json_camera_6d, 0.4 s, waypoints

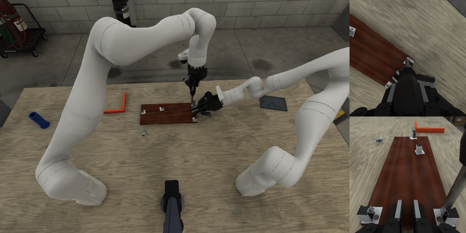R 119 -39 950, -87 32 36, -8 -84 54, 13. L 96 -157 849, 3 51 86, 77 -55 31, 28. Camera 813, 0 -55 -84
{"right": {"position": [0.119, -0.039, 0.950], "rotation": [-0.479, -0.440, -0.760, -0.083, -0.839, 0.538], "gripper": 0.013}, "left": {"position": [0.096, -0.157, 0.849], "rotation": [-0.633, -0.655, 0.413, 0.774, -0.554, 0.307], "gripper": 0.028}}

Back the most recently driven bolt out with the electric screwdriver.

{"right": {"position": [0.119, -0.038, 0.951], "rotation": [-0.482, -0.440, -0.757, -0.082, -0.838, 0.540], "gripper": 0.013}, "left": {"position": [0.095, -0.157, 0.850], "rotation": [-0.636, -0.655, 0.408, 0.771, -0.567, 0.291], "gripper": 0.000}}
